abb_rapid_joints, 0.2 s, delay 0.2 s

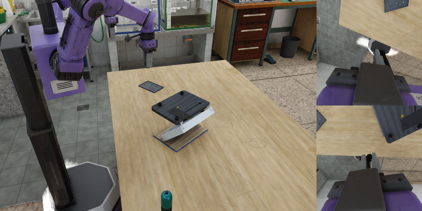R joints 165 25 24 115 -10 -76 56, 431 -188 345, 0 0 -100, 0 -100 0, 17. L joints 160 67 37 121 -28 -111 78, 400 301 343, 0 0 -100, 0 -100 0, 30. Torso joints 765. Base. Camera 7 -1210 827, 35 76 -55, 90 -43 -1
T_ROB_R: MoveAbsJ [165.4,24.6,24.4,114.8,-9.9,-76.3,56.5], vmax, fine, tool0;
T_ROB_R: g_MoveTo 17.5;
T_ROB_L: MoveAbsJ [160.1,67.3,36.5,121.3,-28.0,-111.2,78.4], vmax, fine, tool0;
T_ROB_L: g_MoveTo 29.7;
Set_torso [765.4];
Set_base [0.0,0.0,0.0];

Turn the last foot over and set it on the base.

T_ROB_R: MoveAbsJ [163.5,25.2,24.2,113.3,-11.2,-76.3,54.1], vmax, fine, tool0;
T_ROB_R: g_MoveTo 11.8;
T_ROB_L: MoveAbsJ [157.5,65.8,37.2,120.5,-29.7,-108.3,77.8], vmax, fine, tool0;
T_ROB_L: g_MoveTo 59.7;
Set_base [0.2,0.0,0.0];
